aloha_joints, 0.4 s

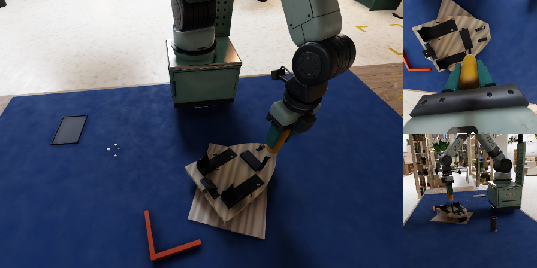R joints -15 34 6 105 -6 46 6, 435 121 224, -5 -4 -100, -31 95 -2, 35. Camera 740 -129 633, -65 12 -75, 16 99 2
[-0.259, 0.586, 0.108, 1.836, -0.102, 0.795, 0.107, 0.37]

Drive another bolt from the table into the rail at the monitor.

[-0.260, 0.591, 0.107, 1.837, -0.102, 0.789, 0.108, 0.00]
